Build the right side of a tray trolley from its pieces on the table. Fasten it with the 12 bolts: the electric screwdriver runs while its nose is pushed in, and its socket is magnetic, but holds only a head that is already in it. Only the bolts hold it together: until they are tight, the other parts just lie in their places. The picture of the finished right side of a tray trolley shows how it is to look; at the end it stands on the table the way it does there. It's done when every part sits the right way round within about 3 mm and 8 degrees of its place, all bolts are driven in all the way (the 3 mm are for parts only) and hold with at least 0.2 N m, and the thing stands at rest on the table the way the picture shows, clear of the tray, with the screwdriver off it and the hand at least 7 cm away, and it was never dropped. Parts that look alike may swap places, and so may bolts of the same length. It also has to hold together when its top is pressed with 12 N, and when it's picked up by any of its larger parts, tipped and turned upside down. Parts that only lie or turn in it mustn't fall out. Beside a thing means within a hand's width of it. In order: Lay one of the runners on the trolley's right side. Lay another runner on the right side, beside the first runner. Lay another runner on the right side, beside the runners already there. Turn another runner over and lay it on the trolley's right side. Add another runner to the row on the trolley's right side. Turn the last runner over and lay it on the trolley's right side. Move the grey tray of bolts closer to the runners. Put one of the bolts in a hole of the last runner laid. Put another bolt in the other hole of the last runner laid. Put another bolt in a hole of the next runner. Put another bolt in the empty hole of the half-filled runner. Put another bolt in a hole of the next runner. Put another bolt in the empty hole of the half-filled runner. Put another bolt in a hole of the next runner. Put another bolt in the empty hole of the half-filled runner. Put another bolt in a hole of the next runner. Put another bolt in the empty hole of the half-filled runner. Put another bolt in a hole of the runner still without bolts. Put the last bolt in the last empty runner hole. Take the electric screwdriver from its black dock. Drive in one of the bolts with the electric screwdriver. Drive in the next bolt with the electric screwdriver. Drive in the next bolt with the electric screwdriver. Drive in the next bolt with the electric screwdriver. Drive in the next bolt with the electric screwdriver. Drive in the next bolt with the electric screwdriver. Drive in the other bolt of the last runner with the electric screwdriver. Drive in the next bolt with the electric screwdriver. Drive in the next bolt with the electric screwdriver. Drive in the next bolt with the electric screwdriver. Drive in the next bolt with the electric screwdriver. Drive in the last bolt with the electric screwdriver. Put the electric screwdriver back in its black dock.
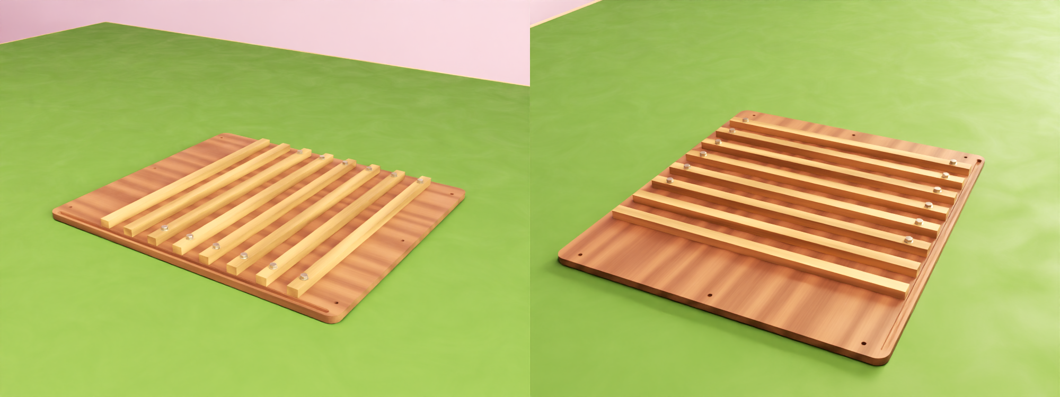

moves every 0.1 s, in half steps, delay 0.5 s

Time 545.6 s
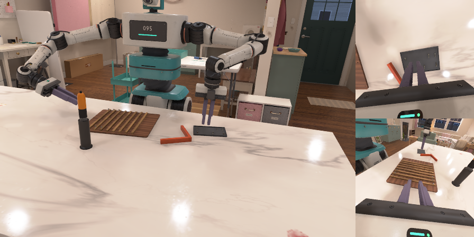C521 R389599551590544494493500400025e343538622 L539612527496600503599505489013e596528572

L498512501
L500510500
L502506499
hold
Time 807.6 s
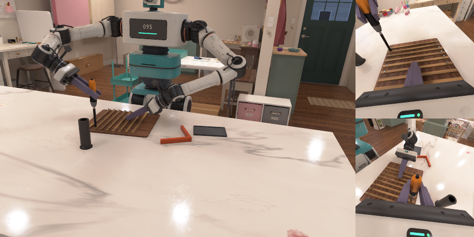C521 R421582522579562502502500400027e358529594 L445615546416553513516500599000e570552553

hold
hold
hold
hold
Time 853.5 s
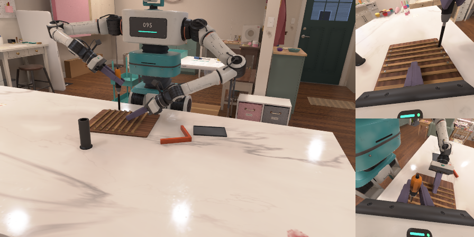C521 R436581577579562502502500400027e338525633 L445615545416553513516500599000e569551554

hold
hold
hold
hold
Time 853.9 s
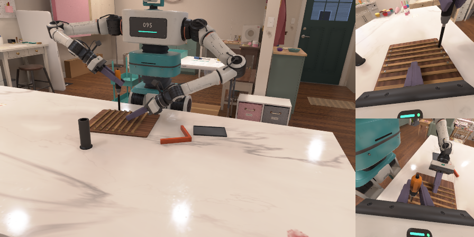C521 R436582577579562502502500400027e338525633 L445615546416553513516500599000e569551554

hold
hold
hold
hold
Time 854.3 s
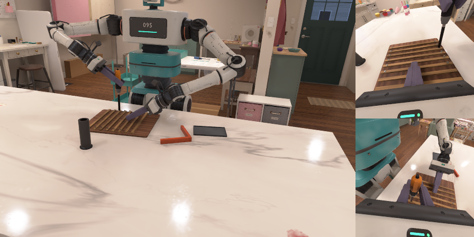C521 R436582577579562502502500400027e338526633 L445615546416553513516500599000e569551554

R500508500
hold
hold
hold
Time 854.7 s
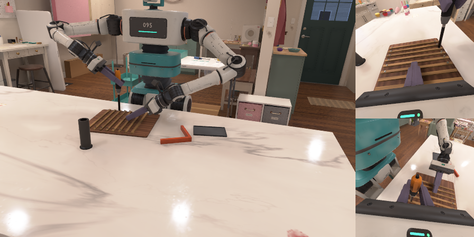C521 R436582577579562502502500400027e338526633 L445615546416553513516500599000e569551554

hold
hold
R500508500
hold
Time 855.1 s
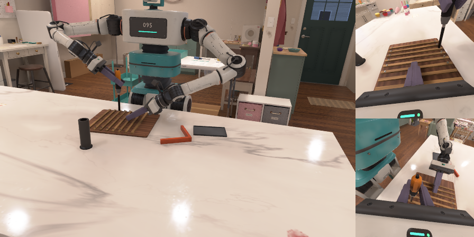C521 R436582577579562502502500400027e338526633 L445615546416553513516500599000e569551554

hold
hold
R500508500
hold
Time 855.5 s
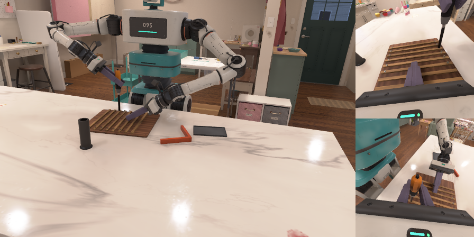C521 R436583577579562502502500400027e338526633 L445615546416553513516500599000e569551554

hold
R500508500
hold
hold
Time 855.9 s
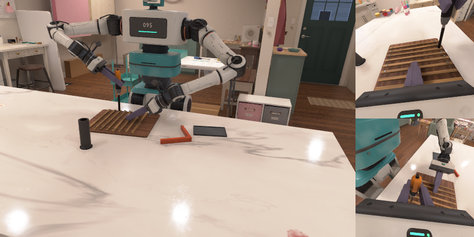C521 R436583577579562502502500400027e338526633 L445615546416553513516500599000e569551554

hold
R500508500
hold
R498508501
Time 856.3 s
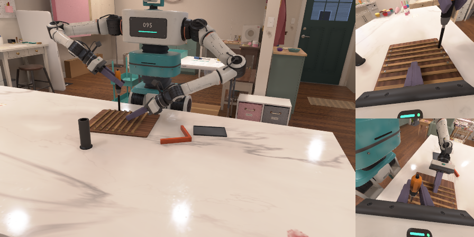C521 R436583577579562502502500400027e338526633 L445615546416553513516500599000e569551554

hold
R500508500
hold
R500508500
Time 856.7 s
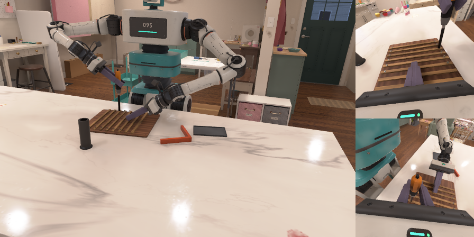C521 R436583577579562502502500400027e338526633 L445615546416553513516500599000e569551554

hold
hold
R500508500
hold
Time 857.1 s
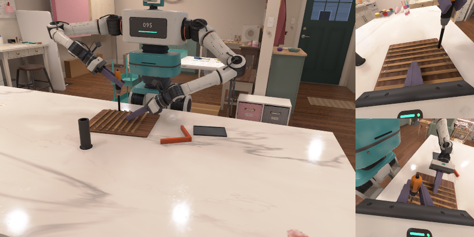C521 R436583577579562502502500400027e338526633 L445615546416553513516500599000e569551554

hold
hold
hold
hold
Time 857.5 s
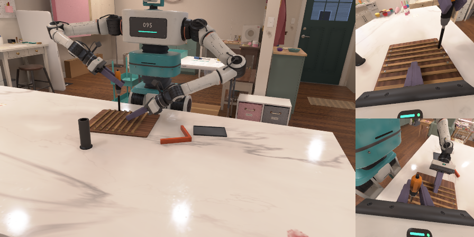C521 R436583577579562502503500400027e338526633 L445615546416553513516500599000e569551554

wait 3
R500506500
R500500500
R500492500
R500486500
R502482499
R514480498
R528488495
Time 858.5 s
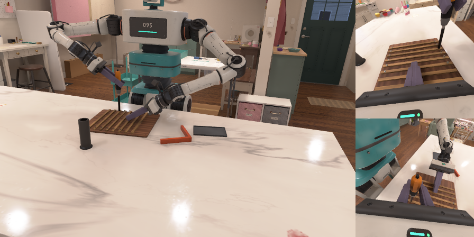C521 R436583577579562502502500400027e338526633 L445615546416553513516500599000e569551554

R532496494
R527500493
R516500497
hold
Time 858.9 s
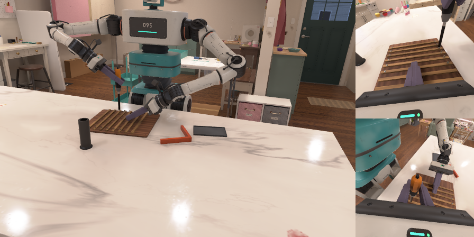C521 R437580577579562502502500400027e338525633 L445615545416553513516500599000e569551554

hold
hold
hold
hold
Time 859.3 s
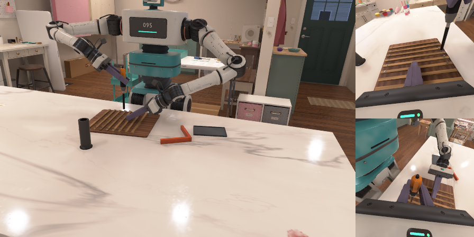C521 R443579575579562502502500400027e339526628 L445615545416553513516500599000e569551554

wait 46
R499502498
hold
R500504500
R500506500
R500506500
R500504500
R500506500
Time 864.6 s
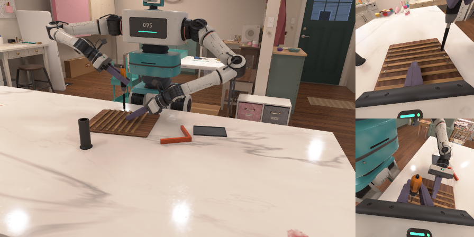C521 R443580575579562502502500400027e339526628 L445615545416553513516500599000e569551554

R500508500
R500510500
R500510500e501498496
R500512500
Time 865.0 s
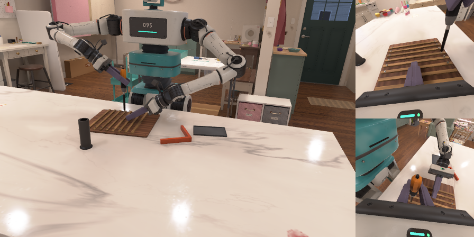C521 R443581575579562502502500400027e339526628 L445615545416553513516500599000e569551554

R500512500
hold
hold
R500508500
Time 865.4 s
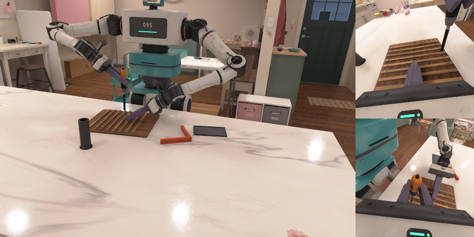C521 R443581576579561502502500400027e339526628 L445615546416553513516500599000e569551554

hold
hold
hold
hold
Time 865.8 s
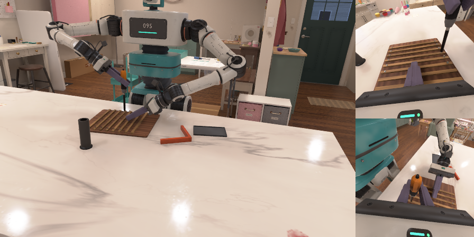C521 R443582576579562502502500400027e339526627 L445615546416553513516500599000e569551554

hold
R498508501
hold
R500508500
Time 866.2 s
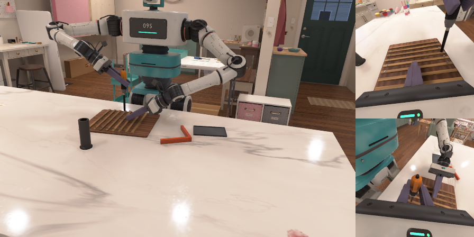C521 R443582576579562502502500400027e339526627 L445615546416553513516500599000e569551554

hold
hold
hold
hold
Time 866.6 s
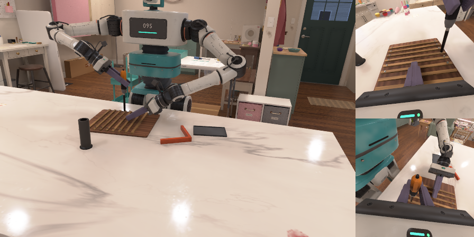C521 R443582576579561502502500400027e339526628 L445615546416553513516500599000e569551554

hold
R498508501
hold
R500508500
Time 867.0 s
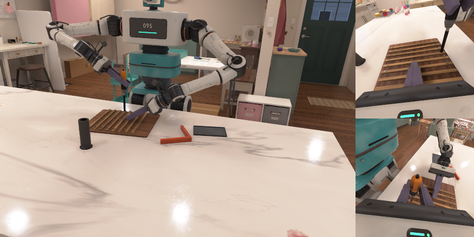C521 R443583576579562502502500400027e339526627 L445615546416553513516500599000e569551554

hold
R500508500
hold
hold
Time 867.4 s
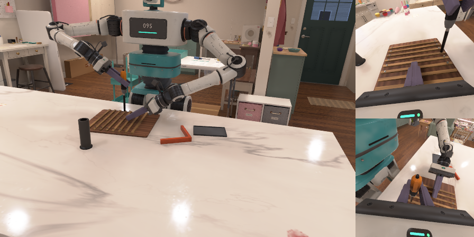C521 R443583576579561502502500400027e339526628 L445615546416553513516500599000e569551554

R500508500
hold
hold
hold
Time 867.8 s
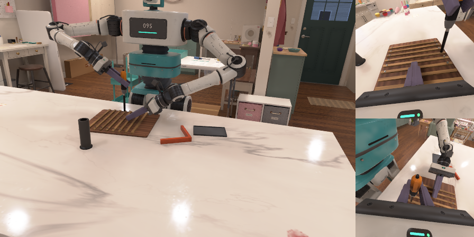C521 R443583576579562502502500400027e339526627 L445615546416553513516500599000e569551554

R500508500
hold
hold
R500508500
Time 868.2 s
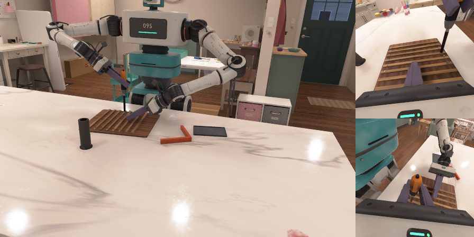C521 R443583576579562502502500400027e339526627 L445615546416553513516500599000e569551554

hold
R499508498
hold
R500508500
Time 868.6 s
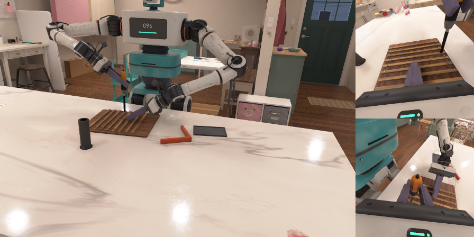C521 R443583576579562502502500400027e339526627 L445615546416553513516500599000e569551554

hold
R498508501
hold
hold
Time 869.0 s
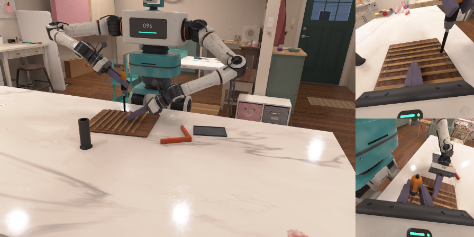C521 R443583575579562502502500400027e339527627 L445615546416553513516500599000e569551554

hold
hold
hold
hold
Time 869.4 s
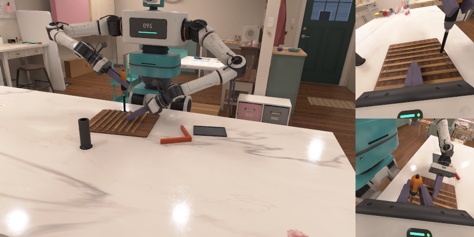C521 R443583576579561502502500400027e339527627 L445615546416553513516500599000e569551554

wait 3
R500504500
R500496500
R500490500
R500486500
R504480501
R518482498
R530490495
R530496495
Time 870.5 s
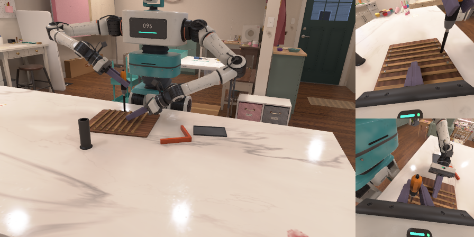C521 R443583576579562502502500400027e339526628 L445615546416553513516500599000e569551554

R524500497
hold
hold
hold
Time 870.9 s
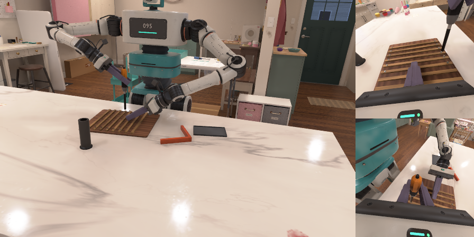C521 R446579575579562502502500400027e340525625 L445615546416553513516500599000e569551554

hold
hold
hold
hold
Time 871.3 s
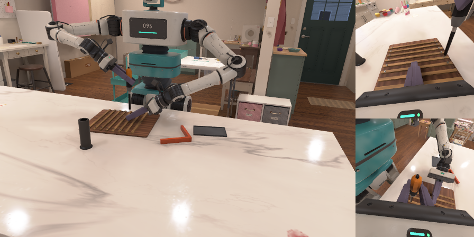C521 R450579575579562502502500400027e341526622 L445615545416553513516500599000e569551554

hold
hold
hold
hold
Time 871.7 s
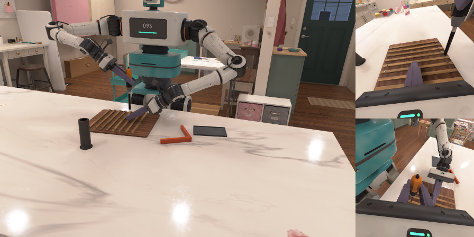C521 R450579575579562502502500400027e341526622 L445615546416553513516500599000e569551554

hold
hold
hold
hold
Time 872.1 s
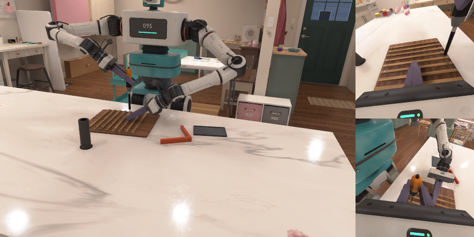C521 R450579575579562502502500400027e341526622 L445615546416553513516500599000e569551554

hold
hold
hold
hold
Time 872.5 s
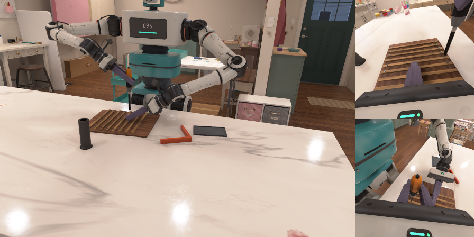C521 R450579575579562502502500400027e341526622 L445615546416553513516500599000e569551554

hold
hold
hold
hold
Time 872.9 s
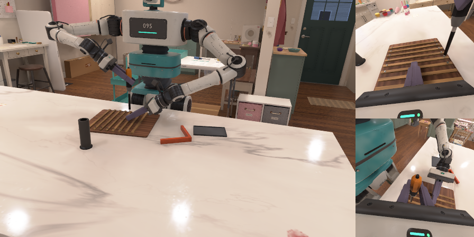C521 R450579575579562502502500400027e341526622 L445615546416553513516500599000e569551554

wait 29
R499502498
R501504497
R502504499
R500504500
R500504500
R499504498
R499506498
R500510500
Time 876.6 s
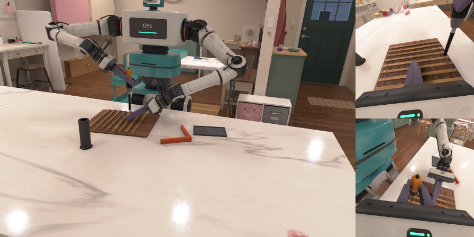C521 R450580575579562502502500400027e341526622 L445615546416553513516500599000e569551554

R500510500
R500512500
R500514500
R502512499
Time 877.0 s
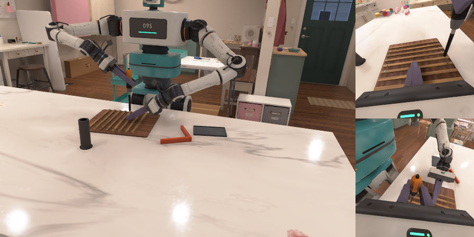C521 R450581574579561502502500400027e341527622 L445615546416553513516500599000e569551554

hold
R500508500
hold
hold
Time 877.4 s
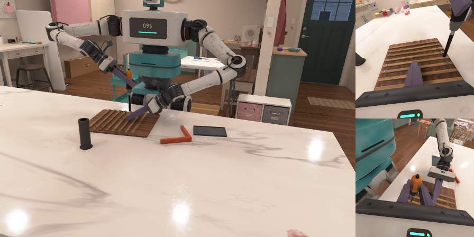C521 R450582574579561502502500400027e341527622 L445615546416553513516500599000e569551554

hold
hold
hold
R500508500
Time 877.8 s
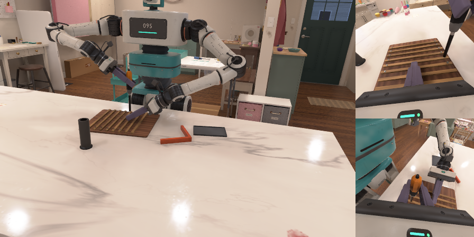C521 R450582574579562502502500400027e341527621 L445615546416553513516500599000e569551554

hold
hold
hold
hold
